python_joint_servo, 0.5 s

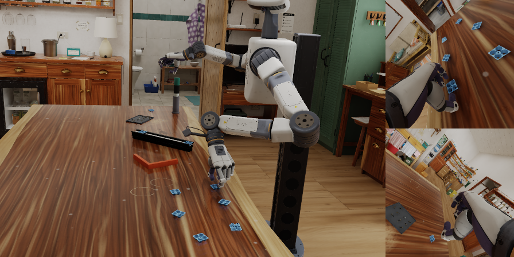R joints 21 74 -14 125 33 -59 44, 561 -380 270, 46 -14 -88, 89 3 46, 26, tips 16 19 106, 17 76 107, 6 44 74, -10 40 66, -21 39 60. L joints -39 51 20 126 22 -112 126, 232 519 12, 0 1 -100, 42 -91 -1, 26, tips 17 -18 106, 16 -75 108, 6 -43 74, -10 -40 66, -21 -39 60. Torso joints 662. Base. Camera 229 1787 574, 7 -96 -28, -99 -9 5
right.servo_j([0.364, 1.291, -0.252, 2.185, 0.577, -1.028, 0.764])
right.gripper.move(0.026)
right.move_thumb(0.016, 0.019, 0.106)
right.move_index(0.017, 0.076, 0.107)
right.move_middle(0.006, 0.044, 0.074)
right.move_ring(-0.010, 0.040, 0.066)
right.move_little(-0.021, 0.039, 0.060)
left.servo_j([-0.686, 0.888, 0.342, 2.200, 0.376, -1.952, 2.196])
left.gripper.move(0.026)
left.move_thumb(0.017, -0.018, 0.106)
left.move_index(0.016, -0.075, 0.108)
left.move_middle(0.006, -0.043, 0.074)
left.move_ring(-0.010, -0.040, 0.066)
left.move_little(-0.021, -0.039, 0.060)
torso.move(0.662)
base.move(0.000, 0.000, 0.000)

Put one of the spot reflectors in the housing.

right.move_middle(0.006, 0.044, 0.073)
right.move_ring(-0.010, 0.041, 0.066)
left.servo_j([-0.690, 0.884, 0.342, 2.195, 0.376, -1.938, 2.191])
left.move_thumb(0.016, -0.018, 0.107)
left.move_index(0.017, -0.075, 0.108)
left.move_middle(0.006, -0.043, 0.075)
left.move_little(-0.022, -0.040, 0.059)
